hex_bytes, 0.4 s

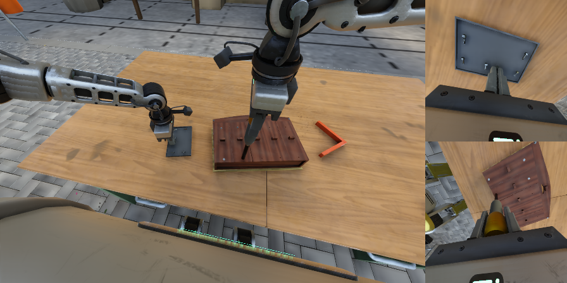R 96 247 223, 1 100 0, 20 0 98, 34. L -161 458 326, 0 100 0, 10 0 -100, 2. Base. Head 11 55. Camera 1238, 0 82 58, 100 0 0

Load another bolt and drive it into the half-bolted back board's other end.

80080281A800800800C6B96E7AF62F72BBA6952FFF800800800800800
